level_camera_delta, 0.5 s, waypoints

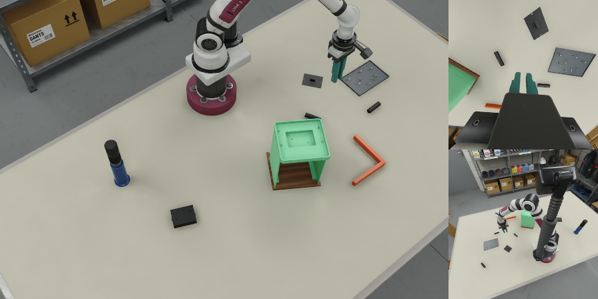R 363 1235 1071, 5 100 -5, 76 0 65, 12. Camera 2135, 0 84 54, 100 0 0

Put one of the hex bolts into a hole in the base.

R582583610506475506500
